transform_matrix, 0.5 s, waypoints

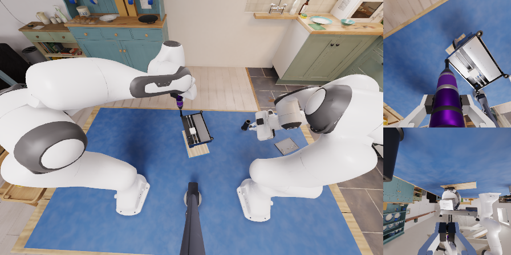R 417 -366 165, 12 81 -58, -99 14 -1, 3. L 464 94 366, 1 -2 -100, -42 -91 1, 37. Camera -90 3 901, 55 2 -83, 4 -100 0
right matrix: -0.070 -0.990 0.123 0.417 -0.573 0.141 0.808 -0.366 -0.817 -0.014 -0.577 0.165; gripper: 0.003
left matrix: 0.906 -0.423 0.009 0.464 -0.423 -0.906 -0.017 0.094 0.015 0.011 -1.000 0.366; gripper: 0.037

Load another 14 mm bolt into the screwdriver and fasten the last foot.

right matrix: -0.032 -0.987 0.156 0.436 -0.241 0.159 0.957 -0.243 -0.970 -0.007 -0.243 0.203; gripper: 0.006
left matrix: 0.906 -0.423 0.009 0.464 -0.423 -0.906 -0.016 0.094 0.015 0.011 -1.000 0.362; gripper: 0.000
